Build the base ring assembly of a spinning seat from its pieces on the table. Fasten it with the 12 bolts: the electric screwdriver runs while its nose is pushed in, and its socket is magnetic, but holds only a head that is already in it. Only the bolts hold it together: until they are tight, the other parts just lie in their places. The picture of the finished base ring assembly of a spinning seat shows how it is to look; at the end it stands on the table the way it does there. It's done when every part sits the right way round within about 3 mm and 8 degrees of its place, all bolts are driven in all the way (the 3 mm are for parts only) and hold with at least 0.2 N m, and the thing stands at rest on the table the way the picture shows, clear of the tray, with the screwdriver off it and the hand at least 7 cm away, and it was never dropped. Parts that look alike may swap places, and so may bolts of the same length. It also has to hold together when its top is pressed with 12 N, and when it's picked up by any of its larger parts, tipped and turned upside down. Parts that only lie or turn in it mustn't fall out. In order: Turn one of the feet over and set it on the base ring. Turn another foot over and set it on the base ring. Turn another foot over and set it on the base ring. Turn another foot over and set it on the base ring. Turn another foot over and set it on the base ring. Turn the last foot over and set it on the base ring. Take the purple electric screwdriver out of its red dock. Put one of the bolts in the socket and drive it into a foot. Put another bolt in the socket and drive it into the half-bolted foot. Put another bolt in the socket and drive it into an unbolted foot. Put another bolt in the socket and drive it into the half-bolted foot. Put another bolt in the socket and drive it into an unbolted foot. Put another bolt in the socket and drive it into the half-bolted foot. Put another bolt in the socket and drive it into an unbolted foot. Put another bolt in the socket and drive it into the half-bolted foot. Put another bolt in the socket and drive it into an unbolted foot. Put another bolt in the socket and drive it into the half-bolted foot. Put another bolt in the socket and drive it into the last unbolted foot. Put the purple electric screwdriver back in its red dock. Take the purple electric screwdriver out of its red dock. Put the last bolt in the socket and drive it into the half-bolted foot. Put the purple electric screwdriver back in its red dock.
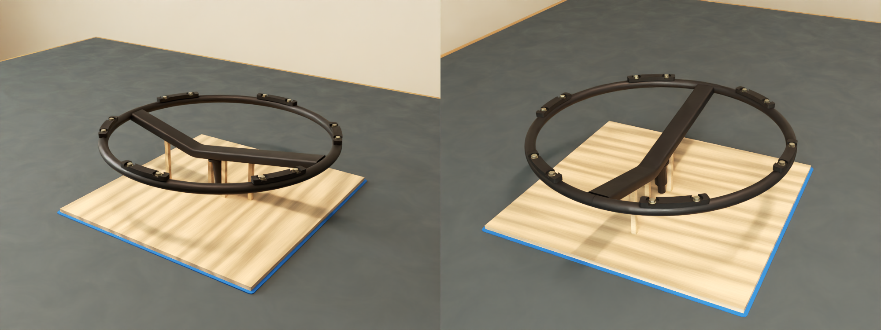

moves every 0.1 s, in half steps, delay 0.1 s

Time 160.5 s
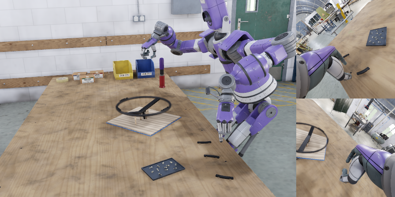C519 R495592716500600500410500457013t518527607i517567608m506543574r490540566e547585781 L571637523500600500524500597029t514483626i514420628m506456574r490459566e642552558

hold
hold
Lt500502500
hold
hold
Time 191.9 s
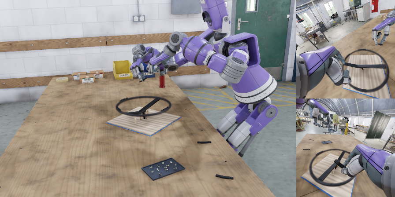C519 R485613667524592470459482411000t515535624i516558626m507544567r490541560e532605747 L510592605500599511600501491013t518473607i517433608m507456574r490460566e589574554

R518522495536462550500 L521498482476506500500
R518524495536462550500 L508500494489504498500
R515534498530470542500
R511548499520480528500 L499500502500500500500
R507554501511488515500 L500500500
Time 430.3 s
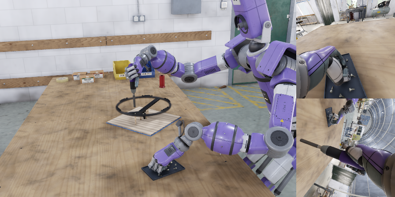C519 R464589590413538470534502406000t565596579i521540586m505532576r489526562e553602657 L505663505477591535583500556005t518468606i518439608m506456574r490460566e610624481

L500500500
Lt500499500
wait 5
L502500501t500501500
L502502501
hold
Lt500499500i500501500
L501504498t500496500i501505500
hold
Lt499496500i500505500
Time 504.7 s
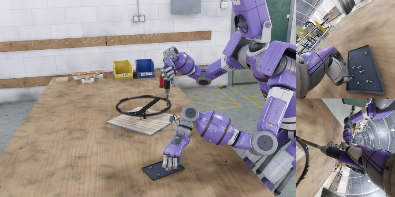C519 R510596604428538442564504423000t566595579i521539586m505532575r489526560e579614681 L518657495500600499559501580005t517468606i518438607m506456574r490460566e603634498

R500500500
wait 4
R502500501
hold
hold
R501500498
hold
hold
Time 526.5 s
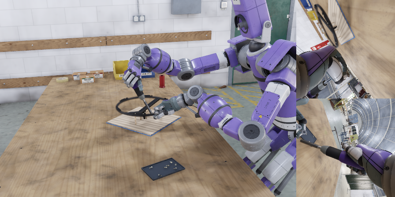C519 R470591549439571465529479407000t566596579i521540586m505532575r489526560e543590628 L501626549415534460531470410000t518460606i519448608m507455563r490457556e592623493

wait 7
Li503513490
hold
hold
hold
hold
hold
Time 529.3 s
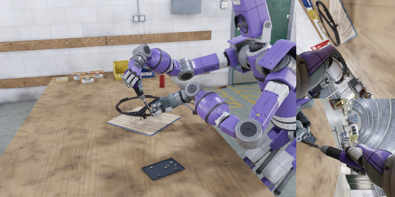C519 R470591549439571465529479407000t566596579i521540586m505532575r489526560e543590628 L498623550415534460531470410000t518460606i519448608m507455563r490457556e589622494

L497500500503508500500
L498498499508518499500
L500498497513524498500
L500498497514526496500t501489494
L500498497515528498500t501487492i502510493
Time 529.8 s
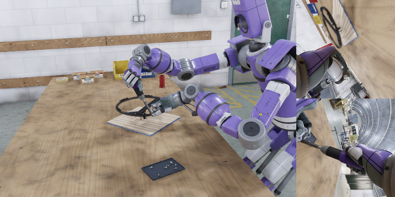C519 R470591549439571465530479407000t566595579i521540586m505532575r489526559e543590628 L498623550411537473519476405000t519459606i520450607m507455563r490457556e592618488

L500498497515528498500
L501500498514524496500
L500498497510518498500
L500498500507512498500
L500500500t501488493
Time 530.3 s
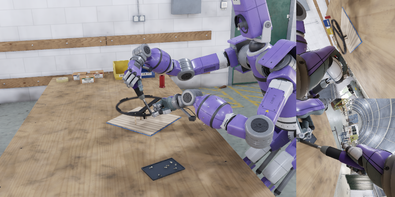C519 R470591549439571465530479407000t566595579i521540586m505532575r489526559e543590628 L498623551409540496499486401000t519459606i520450607m507455563r490457556e594613481

Li502511493
hold
hold
Lt501487492
hold
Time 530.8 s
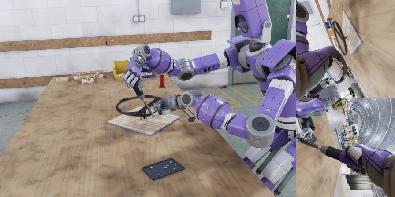C519 R470591549439571465530479407000t566595579i521540586m505532575r489526559e543590628 L498623551409541497497487401000t519459606i520450607m507455563r490457556e594612481

L498498499497496497500
L498496499494490492500
L499494502493488486500t501489494i502509494
L500496503496488480500m500500501r500500501
L499498502499490477500t501489493
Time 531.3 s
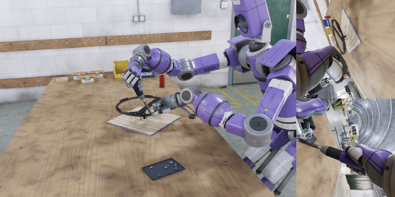C519 R470591549439571465530479407000t566595579i521539586m505532575r489526559e543590628 L498623550412547490502483401000t518459607i519450607m507455563r490457556e590612483

L499498502500492476500t501488493i502510493
L499498502500496479500t501488492i503511492
L499498502500498484500t501487492
L500502500501498490500m500500499r500500499
L500502500
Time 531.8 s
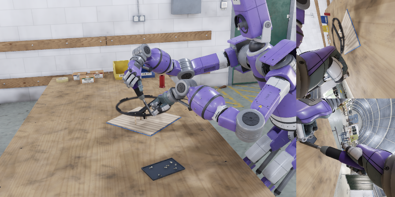C519 R470591549439571465530479407000t566595579i521539586m505532575r489526559e543590628 L498623550422561486504483402000t518459607i519450608m507455564r490457557e585609486

hold
hold
hold
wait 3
Lt500493495i501505495m500500502r500501503
Lt500502499i500496499m500501508r500503506
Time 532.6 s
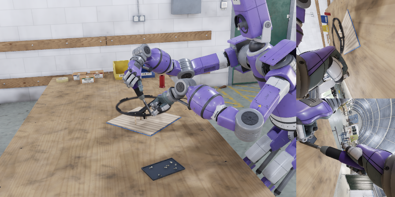C519 R470591549439571465530479407000t566595579i521539586m505532575r489526559e543590628 L498623550423562485505483402000t518459607i519450607m507455563r490457556e585609486

Lt499508501i499490500m500500507r500501507
Li499490501m500501504r500501506
Lt499507501m500500502r500500505
Lt500503499m500500502
Lt500501499m499500504
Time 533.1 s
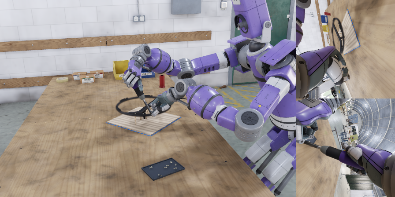C519 R470591549439571465530479407000t566595579i521539586m505532575r489526559e543590628 L498623550423562485505483402004t517467607i518440608m507456571r490459566e585609486

hold
Lm500500502
hold
hold
hold
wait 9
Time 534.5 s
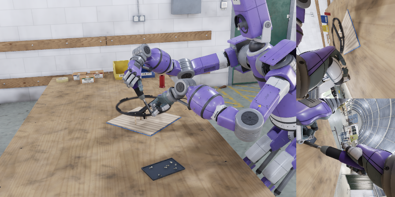C519 R470591549439571465530479407000t566595579i521539586m505532575r489526559e543590628 L498623550423562485505483402004t517467606i518439608m506456574r490459566e585609486

hold
hold
hold
hold
hold
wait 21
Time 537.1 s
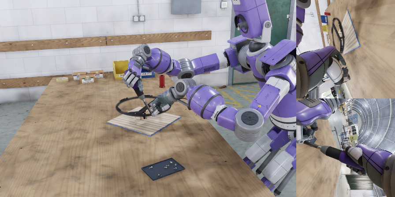C519 R470591549439571465530479407000t566595579i521539586m505532575r489526559e543590628 L498623550423562485505483402004t517467606i518439608m506456574r490459566e585609486

hold
R499494502 L504498501
R497488503 L511496502
R495480503 L519490503
R493476505 L523486504502498501500
R488478516502502501500 L511476509505490507500
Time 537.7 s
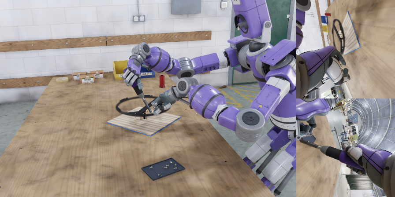C519 R469588550439571465530479407000t566595579i521539586m505532575r489526559e543588627 L501621551423562485505483402004t517467606i518439608m506456574r490459566e586609485

R482488535503506505500 L488466516510478516500
R474492560506510511500 L465450525513464528500
R470494577508512515500 L449440527518454534500
R465492589508514518500 L444434528521450540500
R462494592507516519500 L442438526521448540500
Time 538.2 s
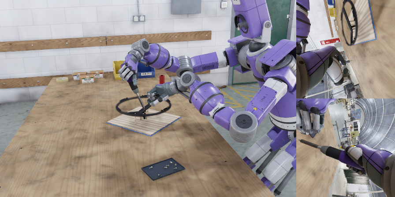C519 R462586565429565473523486404000t566595579i521539586m505532575r489526559e543588636 L493608556418546467538501407004t517467606i518439608m506456574r490459566e581615497

R461496593508516521500 L447442518524446540500
R462498595510516519500 L458452506529444536500e484534597
R462498595510516519500e512504553 L471462488535446533500e488518572
R462500595510516519500 L481470473537448530500
R462500595510516519500 L492476461540450527500e491504540
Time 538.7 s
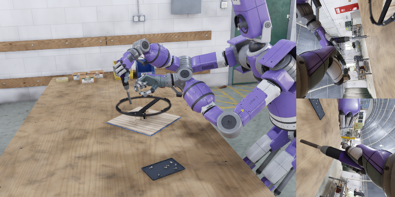C519 R451585590416552489511497401000t566595579i521539586m505532575r489526559e546590649 L483596554428536441569539439004t517467606i518439608m506456574r490459566e577622518

R464502596508516521500 L501484453545450524500e492500530
R466506584508514518500 L509488444548452524500e496500523
R470516570507512514500 L516498437550454522500e497500513
R479524545505508510500 L523506432549454517500
R488536519 L525516432551452515500e496498507
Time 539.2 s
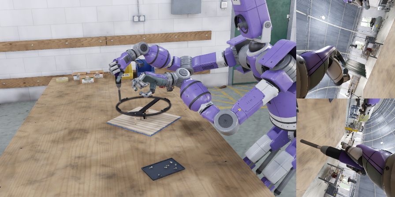C519 R443588610408540501500504400000t566595579i521539586m505532575r489526559e549593656 L486594539446552433573568494004t517467606i518439608m506456574r490459566e576623523

R496530505 L529530437550452512500e498498509
R500524500 L531542437549452508500
R501512498 L536558444546454503500
L542576449545454497500
L544584453542456494500e518522519
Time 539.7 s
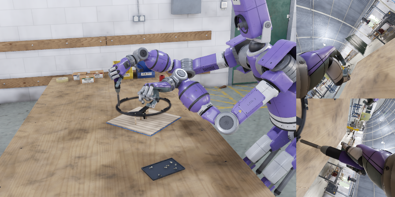C519 R442593610408539502500504400000t566595579i521539586m505532575r489526559e550596656 L496608524469576443559562551004t517467606i518439608m506456574r490459566e578626527

L541586453541458493500
L539586452541460493500
L542588452541458493500
L542586452541458493500
L542586452541458493500
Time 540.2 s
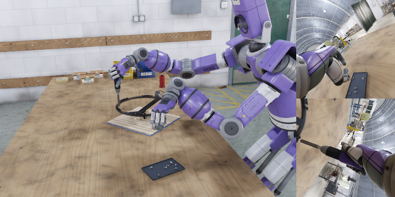C519 R442593610408539502500504400000t566595579i521539586m505532575r489526559e550596656 L507631513490594468536534587004t517467606i518439608m506456574r490459566e584631531

L541584453539460495500e518512495
L544580453539460495500
L538574456534466495500
L529568467525476496500e517514493
L516554482513486498500e515512486
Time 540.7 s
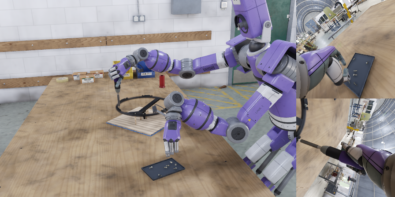C519 R442593610408539502500504400000t566595579i521539586m505532575r489526559e550596656 L517651503500600497507503600004t517467606i518439608m506456574r490459566e588634530

L508540494506494500500
L503524500
hold
hold
L500500500
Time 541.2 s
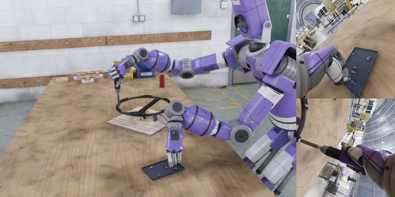C519 R442593610408539502500504400000t566595579i521540586m505532575r489526559e550596656 L518657502500600500504500600004t517467606i518439608m506456574r490459566e590636529

hold
hold
hold
hold
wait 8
R500504500
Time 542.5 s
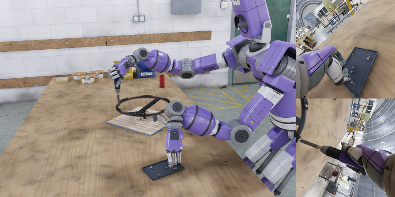C519 R442593610408539502500504400000t566595579i521539586m505532575r489526559e550596656 L518657502500600500505500600004t517467606i518439608m506456574r490459566e590636529

R498514499
R500516497
R501510498
hold
R502500501
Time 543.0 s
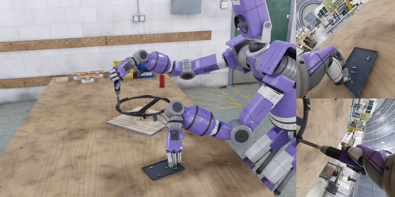C519 R442596610408539502500504400000t566595579i521540586m505532575r489526559e550597656 L518657502500600500505500600004t517467606i518439608m506456574r490459566e590636529

R501502498
hold
R503504500
hold
hold
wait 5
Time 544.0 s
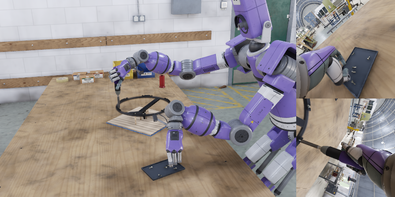C519 R442596610408539502500504400000t566596579i521539586m505532575r489526559e550597656 L518657502500600500505500600004t517467606i518439608m506456574r490459566e590636529

R500500500
R502496501
R500494503
hold
hold
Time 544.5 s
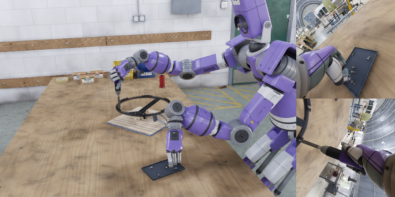C519 R442596610408539502500505400000t566595579i521539586m505532575r489526559e550597656 L518657502500600500505500600004t517467606i518439608m506456574r490459566e590636529

R501496498
hold
R501500498
hold
R500502500
hold
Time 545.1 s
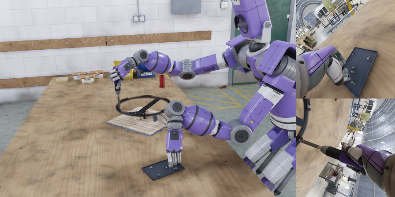C519 R442596610408539502500504400000t566595579i521539586m505532575r489526559e550597656 L518657502500600500505500600004t517467606i518439608m506456574r490459566e590636529

hold
hold
R500500500
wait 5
R502496501
R502494501
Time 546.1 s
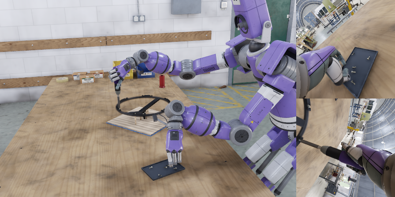C519 R442596610408539502500504400000t566595579i521539586m505532575r489526559e550597656 L518657502500600500505500600004t517467606i518439608m506456574r490459566e590636529

hold
R500494500
hold
R500498497
R501502498
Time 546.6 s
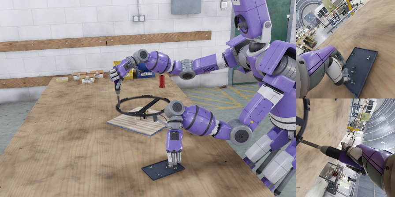C519 R442595610408539502500504400000t566595579i521539586m505532575r489526559e550597656 L518657502500600500505500600004t517467606i518439608m506456574r490459566e590636529

hold
R502502501
hold
R500502500
hold
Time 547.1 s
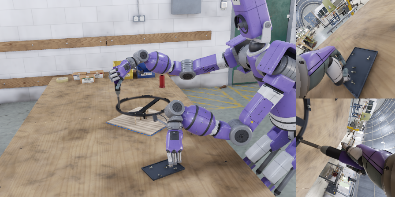C519 R442596610408539502500504400000t566595579i521539586m505532575r489526559e550597656 L518657502500600500505500600004t517467606i518439608m506456574r490459566e590636529

hold
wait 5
R500498500
R502496501
R502494501
hold
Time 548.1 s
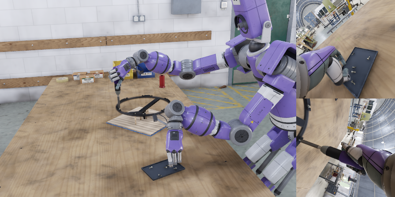C519 R442596610408539502500504400000t566595579i521539586m505532575r489526559e550597656 L518657502500600500505500600004t517467606i518439608m506456574r490459566e590636529

R500494500
R498496499
hold
R500500497
R501502498
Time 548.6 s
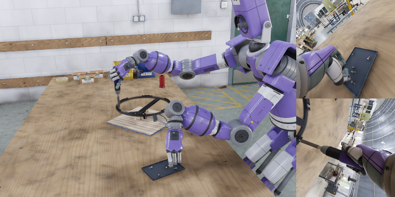C519 R442595610408539502500504400000t566595579i521539586m505532575r489526559e550597656 L518657502500600500505500600004t517467606i518439608m506456574r490459566e590636529

hold
R502502501
hold
R503502500
hold
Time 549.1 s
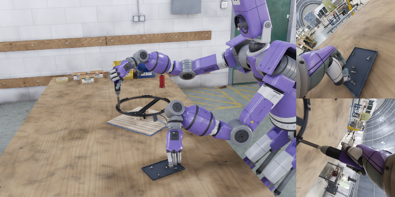C519 R442596610408539502500504400000t566595579i521539586m505532575r489526559e550597656 L518657502500600500505500600004t517467606i518439608m506456574r490459566e590636529

hold
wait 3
R500500500
R501496498
R504492498
R504484498
